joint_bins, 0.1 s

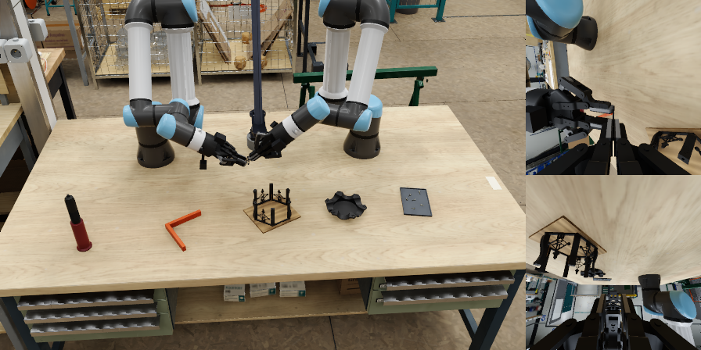R joints 0 -15 152 137 33 89, 316 -84 157, 0 84 -54, -100 -1 -1, 20. L joints 24 0 140 167 46 35, 316 -27 174, 0 -76 -64, 0 64 -76, 2. Camera 1720 -78 1168, -79 4 -61, 6 100 -1

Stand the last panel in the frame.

126 126 128 123 128 125 61 128 128 128 128 128 128 0
